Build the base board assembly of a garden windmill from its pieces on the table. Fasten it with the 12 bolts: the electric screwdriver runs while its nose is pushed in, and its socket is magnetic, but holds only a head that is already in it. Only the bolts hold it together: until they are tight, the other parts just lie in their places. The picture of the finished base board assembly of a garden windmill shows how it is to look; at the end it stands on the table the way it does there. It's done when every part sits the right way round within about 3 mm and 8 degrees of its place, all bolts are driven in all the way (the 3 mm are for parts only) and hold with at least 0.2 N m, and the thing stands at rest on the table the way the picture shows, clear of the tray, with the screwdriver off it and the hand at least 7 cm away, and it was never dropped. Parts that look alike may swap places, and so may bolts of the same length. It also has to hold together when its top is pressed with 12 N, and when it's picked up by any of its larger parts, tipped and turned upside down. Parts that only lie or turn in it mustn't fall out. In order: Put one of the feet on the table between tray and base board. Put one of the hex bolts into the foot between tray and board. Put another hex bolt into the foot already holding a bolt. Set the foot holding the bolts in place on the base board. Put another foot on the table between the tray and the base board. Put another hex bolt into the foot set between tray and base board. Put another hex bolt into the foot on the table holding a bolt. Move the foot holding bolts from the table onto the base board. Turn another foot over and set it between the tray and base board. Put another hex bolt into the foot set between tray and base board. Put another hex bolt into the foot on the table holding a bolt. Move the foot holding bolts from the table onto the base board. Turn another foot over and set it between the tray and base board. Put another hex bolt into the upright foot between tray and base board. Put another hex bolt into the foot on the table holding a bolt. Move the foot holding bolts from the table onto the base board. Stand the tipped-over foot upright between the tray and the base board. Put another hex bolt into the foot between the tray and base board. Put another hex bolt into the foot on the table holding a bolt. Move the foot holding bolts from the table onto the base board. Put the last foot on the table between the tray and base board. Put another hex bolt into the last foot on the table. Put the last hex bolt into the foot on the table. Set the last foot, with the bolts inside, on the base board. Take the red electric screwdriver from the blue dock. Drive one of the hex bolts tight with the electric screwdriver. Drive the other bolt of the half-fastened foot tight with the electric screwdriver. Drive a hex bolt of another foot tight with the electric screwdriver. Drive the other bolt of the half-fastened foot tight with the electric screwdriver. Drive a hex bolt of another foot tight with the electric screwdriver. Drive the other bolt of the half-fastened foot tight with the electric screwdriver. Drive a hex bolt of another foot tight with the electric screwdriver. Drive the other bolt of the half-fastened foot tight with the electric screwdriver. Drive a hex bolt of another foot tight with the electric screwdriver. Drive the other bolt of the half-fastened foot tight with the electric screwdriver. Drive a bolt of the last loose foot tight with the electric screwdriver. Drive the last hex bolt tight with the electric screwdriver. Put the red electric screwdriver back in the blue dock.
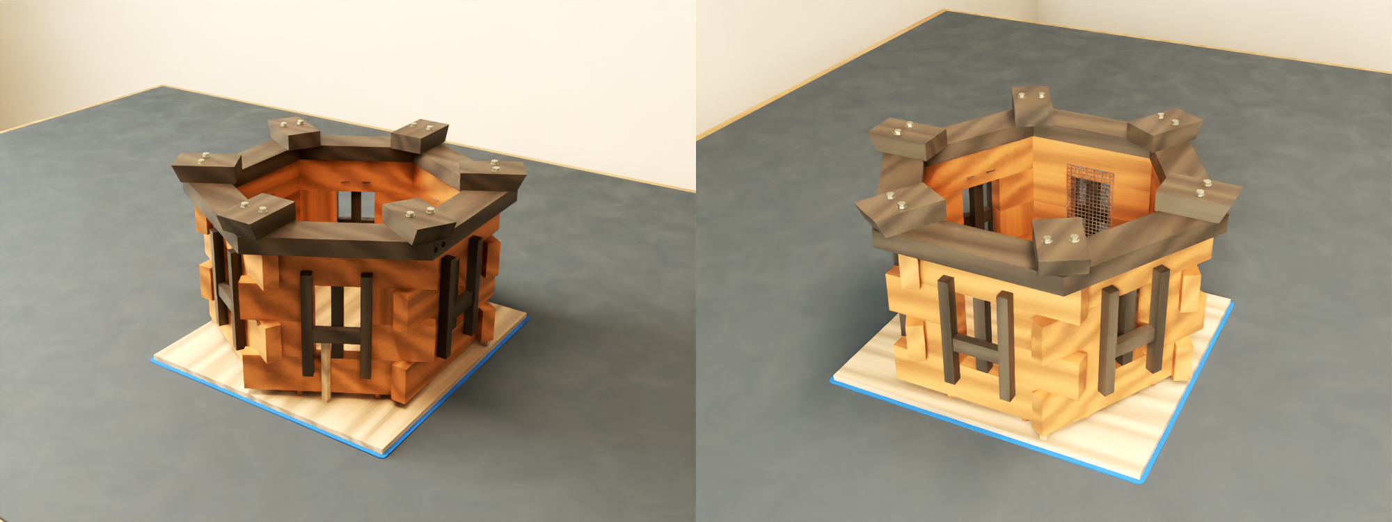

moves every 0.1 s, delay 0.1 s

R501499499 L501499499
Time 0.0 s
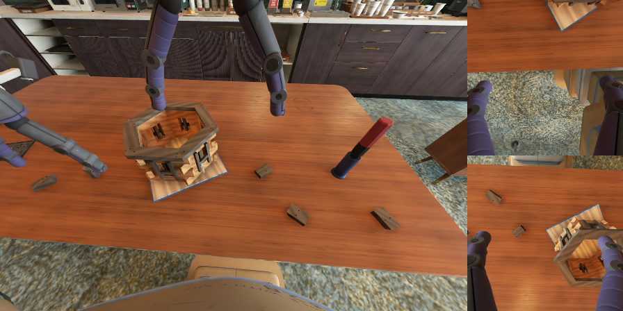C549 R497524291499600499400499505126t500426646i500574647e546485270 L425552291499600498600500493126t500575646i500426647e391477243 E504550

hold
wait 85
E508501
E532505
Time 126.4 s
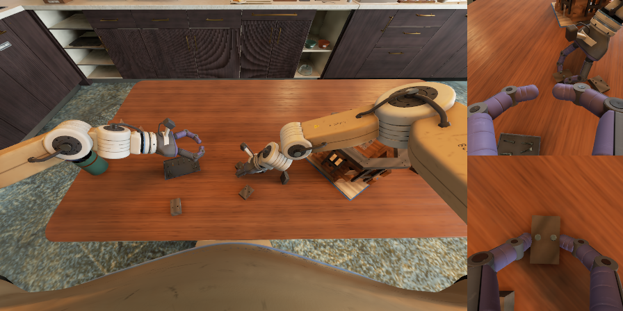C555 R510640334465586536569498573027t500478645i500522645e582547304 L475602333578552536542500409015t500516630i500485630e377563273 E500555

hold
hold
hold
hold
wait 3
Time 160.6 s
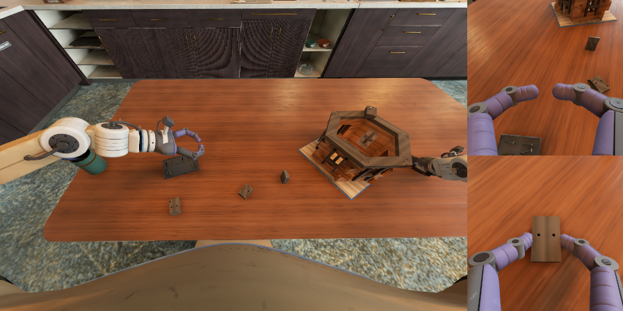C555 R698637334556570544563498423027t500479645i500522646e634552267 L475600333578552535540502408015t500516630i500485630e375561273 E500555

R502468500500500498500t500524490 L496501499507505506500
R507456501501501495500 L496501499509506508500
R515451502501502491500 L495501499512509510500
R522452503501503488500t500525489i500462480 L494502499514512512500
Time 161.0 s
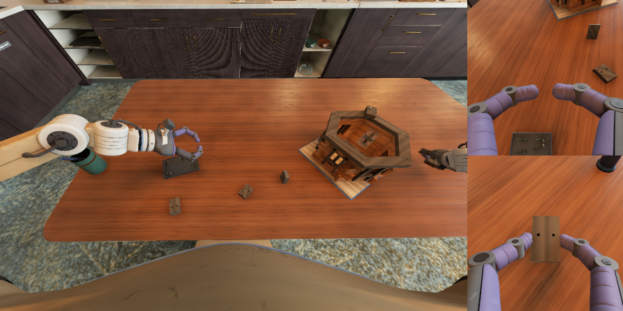C555 R701622335562566543562494422027t500479646i500522646e638544262 L474601333575556535530518406015t500516630i500485630e376559274 E500555

R525450505501504486500 L493503500515513513500
R524451506501505485500 L493503500515514513500t500499500
R522452506501505485500 L493503499515514513500
R520451506501505484500 L493503498515515513500
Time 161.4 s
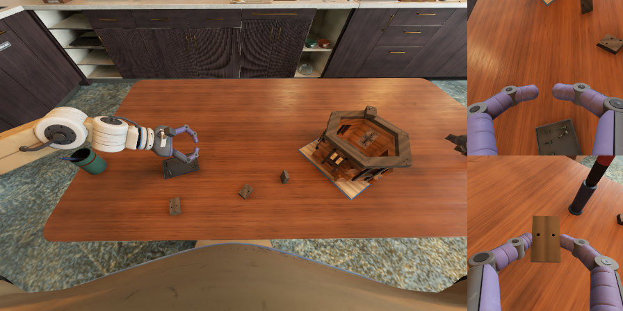C555 R711602337576552540555483418027t500479645i500522646e638539263 L471602333571562534506542409014t500515630i500485630e376557276 E500555

R517449506500505485500 L494504498515515514500
R513447506499505486500 L493503498514515514500
R509447507499505486500 L493503499514516513500
R505447508499505486500 L493504498514517513500i500501500
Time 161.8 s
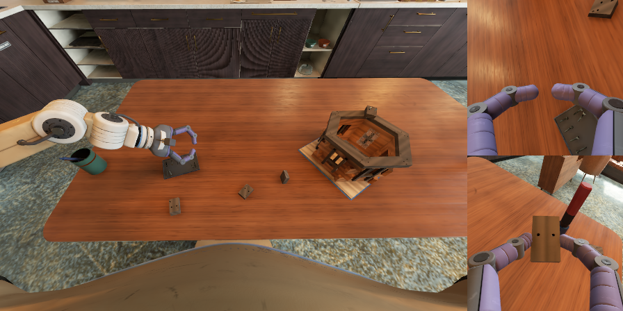C555 R718581340587536534544472415027t500479645i500522646e636535266 L469604333565569532477558422014t500515630i500485630e377554278 E500555

R496450513499504487500 L493504499513517513500
R488452519499503488500 L493503499513517513500
R478460525499500490500 L493503499513517512500
R470467529499497492500 L493504499513518512500
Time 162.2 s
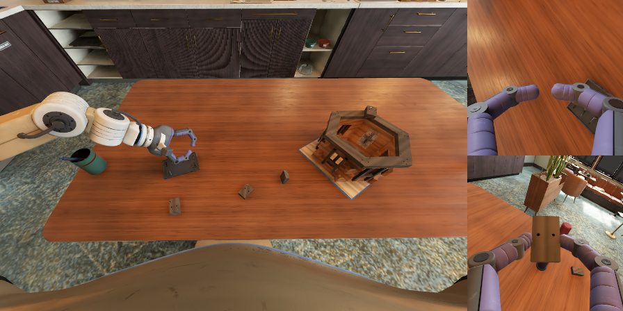C555 R714562348593522530537464414027t500479645i500522646e632530272 L466606332560574530449565443013t500515630i500486630e378552280 E500555

R463474530499495494500 L493504499512518512500e504491508
R459480530499495495500 L493504499511518512500
R455488529499493497500 L493503499511518512500
R454493527499491499500 L494503499511519512500
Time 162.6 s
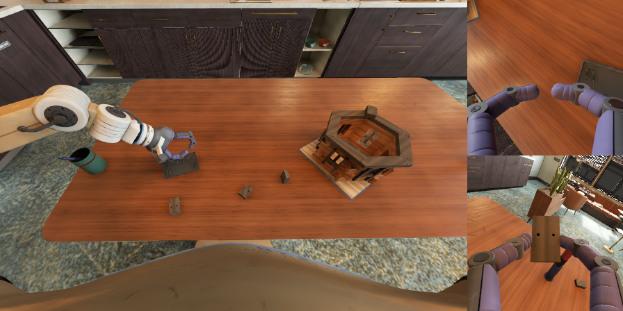C555 R697554362591516538541460418027t500479645i500522646e628526277 L464608332555579528426561471013t500515630i500486630e379548283 E500555

R454499525499491500500 L494503498510519511500t500498499i500504499
R452502525500490501500 L494503498510520511500t500496498i500507497
R452505525500490501500 L493504499510520511500t500495498i500507497
R452506524499490501500 L493504499510520512500t500501501i500497501
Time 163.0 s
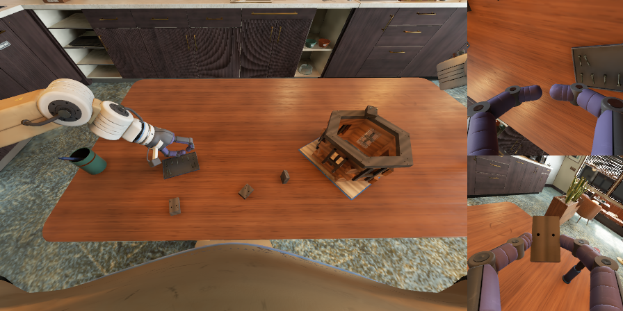C555 R678555373585517550552460425027t500479645i500522646e626525280 L461610332549583525414551502004t500512628i500492628e381546285 E500555

R451508522499490501500 L493503499509520511500i500495503
R450508519499490501500 L493503498508521511500
R448509516499490501500 L493503498508521511500
R448511514499490502500 L493504498508521510500
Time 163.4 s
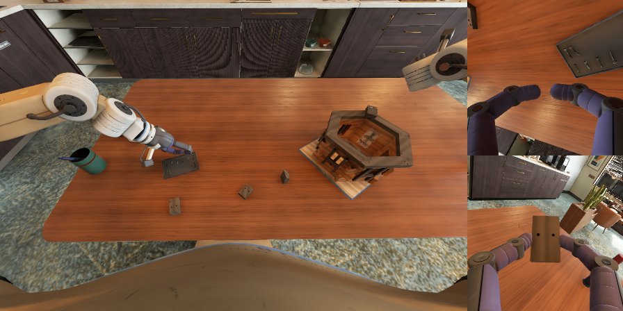C555 R655560382576519562564459435027t500479645i500522646e622526285 L458613331542588521413532538011t500514630i500487631e384544288 E500555

R448512511498490503500 L493504499508521510500
R449513507497490503500 L494504499507522510500t500499500
R448514504497490504500 L494503498506522510500e509491508
R448515502497490504500e492508508 L494502498506522510500
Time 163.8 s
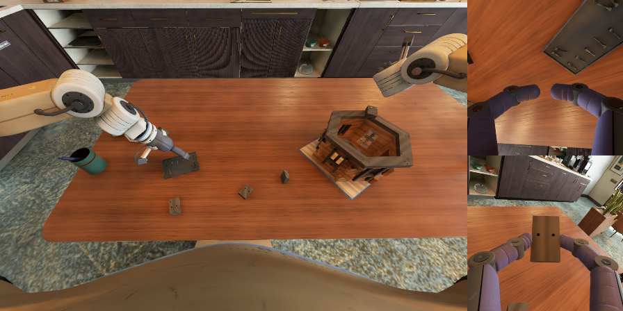C555 R636566386567524571573460445027t500479645i500522646e618527288 L456615330536591518424518563010t500514630i500487631e386541290 E500555

R448517500497490504500 L494503499506522509500
R449520499497490504500 L494503499506523509500
R450519498498490504500 L493504498505523509500
R451518496497490504500 L494503499504523509500i500501499
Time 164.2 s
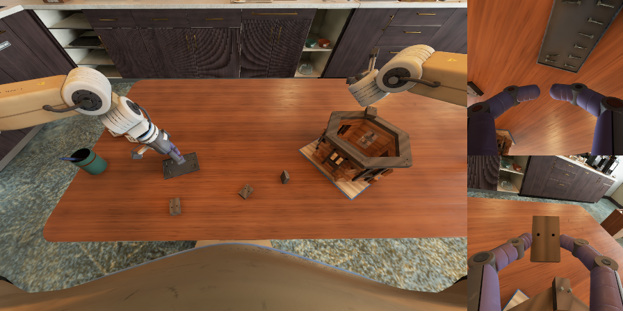C555 R615575386555530578582462457027t500479645i500522646e615531291 L453617330530594515447504585010t500513630i500487631e389539292 E500555

R451519494497489504500 L494503499504523509500i500501500
R452520492497489504500 L495503499504522509500
R451521490497489504500 L494504499503523509500
R452520489497490504500 L494504499502523508500i500501500
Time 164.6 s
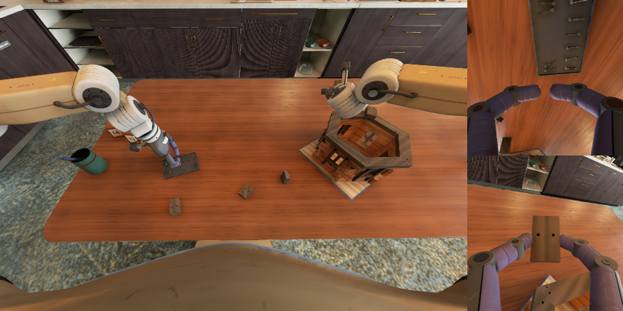C555 R594584384540536584590466472027t500479645i500522646e611534294 L451619330522597511478494597009t500513630i500488631e393538295 E500555

R452520487497490504500 L494504499502523508500
R453520484496490504500 L494503499502523507500
R454520481495490505500 L494503498502524507500
R455520478493490505500 L494504498501524507500
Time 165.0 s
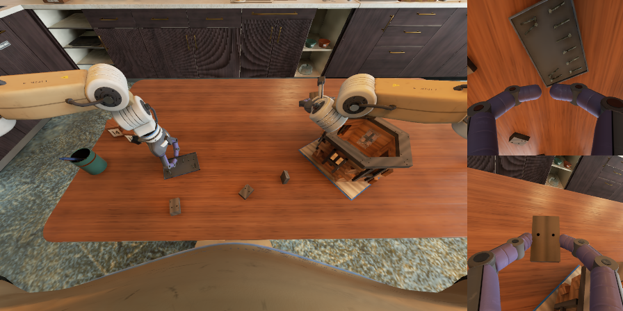C555 R572594377524544587595471489027t500479645i500522646e607538297 L447622330514599506517491598008t500513630i500488630e396536297 E500555

R457520475493491504500 L494504498500524508500
R459521473493491504500 L494504499500524507500i500501500
R460520471493491505500 L494503499500524507500t500499500i500500501e513494506
R460520469493491505500 L494503498499524507500i500499500
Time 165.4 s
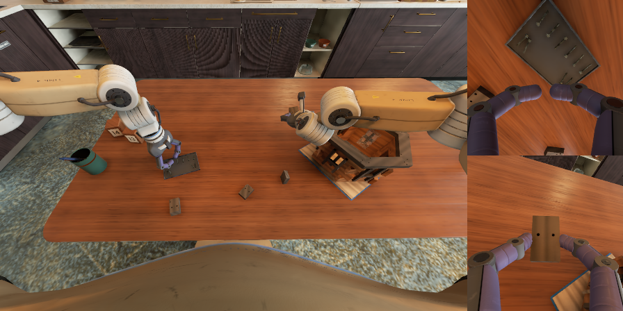C555 R557603368511553584597476502027t500479645i500522646e602543299 L444624329506600503547495588008t500513630i500489631e401535299 E500555

R460520468493491504500 L495504498498524506500i500499500e517489507
R462521468493491504500e487517503 L495505498498523506500
R462520468493491505500 L494503500498524506500e516492506
R463522467493491504500 L494505498497524506500i500501499
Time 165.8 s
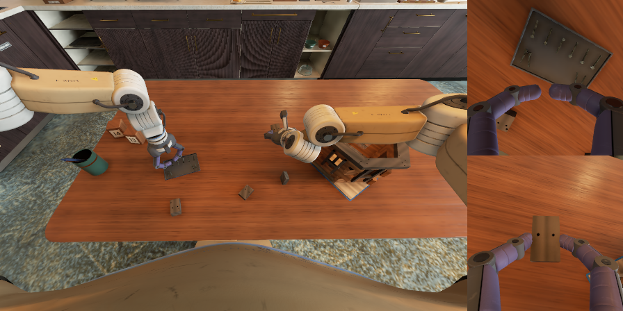C555 R540612355497561579597483517027t500479645i500522646e597550300 L442626329498600499574503567008t500512630i500488631e406531301 E500555

R462518467494491504500 L496502500497524505500i500501500
R462521466494491505500 L496505498496524505500
R462520467494491505500 L497504499496523505500
R463521467494491505500 L498506499496520504500
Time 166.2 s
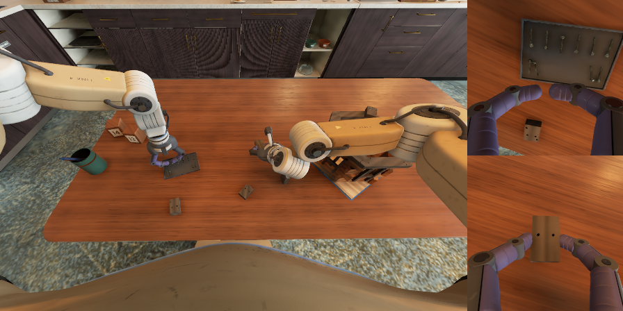C555 R524621342484567572595491530027t500479645i500522646e590555301 L439628330489599495592512538007t500512630i500489631e412530303 E500555

R469521471494492504500 L496513499497512503500
R474522476495493504500 L495519498499505501500
R485518486497495502500 L497516498
R494513494 L498509499
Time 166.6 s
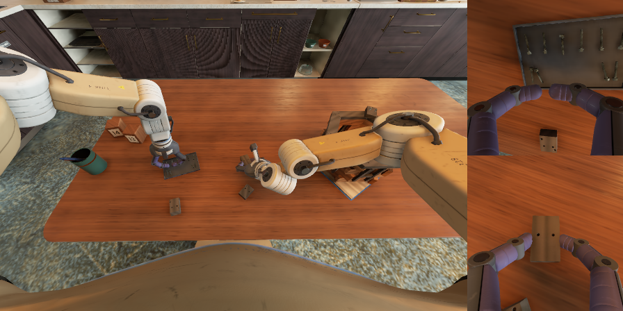C555 R513631333474571566592497539027t500479645i500522646e585559301 L438635330487599494595514527007t500512630i500489631e415534304 E500555

R499507498 L500504499
hold
hold
R501498499
